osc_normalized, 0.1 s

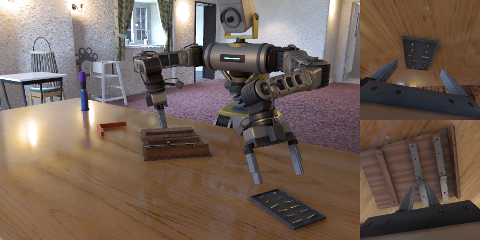R 493 -66 848, -13 12 -98, 67 74 0, 29. L 624 411 832, 22 43 -87, -85 52 4, 110. Base. Camera 1312 636 1151, -77 -59 -26, -61 79 0

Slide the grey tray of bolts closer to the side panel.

[0.000, 0.000, 0.000, 0.000, 0.000, 0.000, 0.47, 0.011, 0.009, -0.001, -0.007, -0.022, 0.041, -0.99, 0.000, 0.000, 0.000]
